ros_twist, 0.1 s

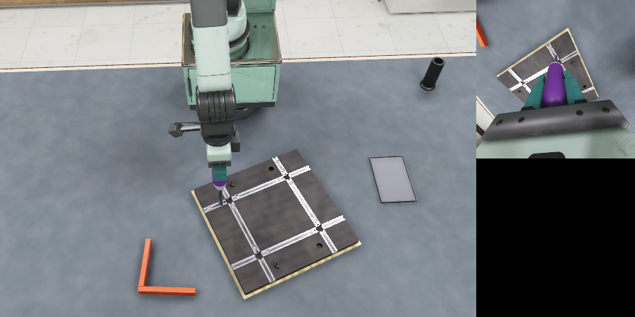R 388 -42 181, 0 0 -100, -100 -4 0, 34. Camera 1001 -31 1071, -58 3 -81, 5 100 0

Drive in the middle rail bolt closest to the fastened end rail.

twist: {linear: {x: 0.000, y: 0.000, z: 0.000}, angular: {x: 0.00, y: 0.00, z: 0.00}}
gripper: {position: 0.025}
